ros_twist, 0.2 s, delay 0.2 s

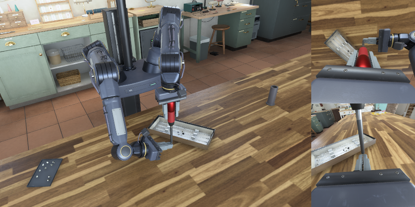R 584 -73 58, -1 95 -32, 100 1 0, 2. L 585 -61 219, -2 0 -100, -16 -99 0, 35. Base. Camera 1233 -435 742, -76 37 -53, 46 89 -6

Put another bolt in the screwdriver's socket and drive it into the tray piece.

right_twist: {linear: {x: 0.000, y: 0.000, z: 0.000}, angular: {x: 0.00, y: 0.00, z: 0.00}}
right_gripper: {position: 0.000}
left_twist: {linear: {x: -0.003, y: 0.000, z: -0.005}, angular: {x: 0.00, y: 0.00, z: -1.10}}
left_gripper: {position: 0.025}
cmd_vel: {linear: {x: 0.000, y: 0.000}, angular: {z: 0.00}}
